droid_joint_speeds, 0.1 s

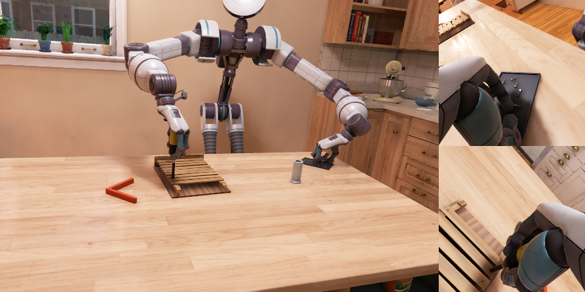R joints 93 56 -80 69 83 -51 -8, 857 -487 141, -8 -9 -99, 94 33 -11, 20, tips 22 38 153, 34 78 155, 9 80 154. L joints 72 46 -63 74 104 -81 -80, 666 287 8, -17 2 -99, 17 99 0, 0, tips 24 -43 134, 27 -73 135, 8 -54 93. Torso joints 490. Base. Camera 2050 -702 539, -91 30 -29, 29 96 8

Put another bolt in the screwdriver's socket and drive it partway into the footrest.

[0.00, 0.00, 0.00, 0.00, 0.00, 0.00, 0.00, 0.95, 0.000, 0.000, 0.000, 0.000, 0.000, 0.000, 0.000, 0.000, 0.000, -0.02, -0.02, 0.00, -0.03, -0.01, 0.01, -0.03, 1.00, 0.000, 0.000, 0.000, 0.000, 0.000, 0.000, 0.000, 0.000, 0.000, 0.000, 0.000, 0.000, 0.00]
